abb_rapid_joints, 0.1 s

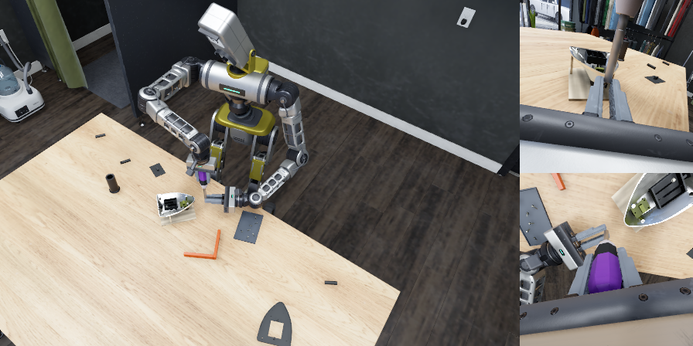R joints 98 9 -99 82 99 -83 61, 452 17 968, -1 1 -100, 18 -98 -1, 32. L joints 10 22 -29 82 123 -47 77, 449 26 833, 35 -94 1, -94 -35 0, 10. Torso joints 416. Base. Camera 1345 524 2222, -62 -19 -76, -35 94 5
T_ROB_R: MoveAbsJ [98.1,9.1,-99.4,82.0,99.3,-83.2,61.5], vmax, fine, tool0;
T_ROB_R: g_MoveTo 31.8;
T_ROB_L: MoveAbsJ [9.8,22.0,-28.8,81.6,123.3,-47.5,77.1], vmax, fine, tool0;
T_ROB_L: g_MoveTo 10.1;
Set_torso [415.6];
Set_base [0.0,0.0,0.0];

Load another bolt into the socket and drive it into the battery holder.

T_ROB_R: MoveAbsJ [98.6,9.1,-98.9,82.0,99.7,-83.9,61.4], vmax, fine, tool0;
T_ROB_R: g_MoveTo 21.8;
T_ROB_L: MoveAbsJ [9.7,22.0,-28.8,81.5,123.3,-47.6,76.9], vmax, fine, tool0;
T_ROB_L: g_MoveTo 7.2;
Set_base [0.1,0.0,0.0];
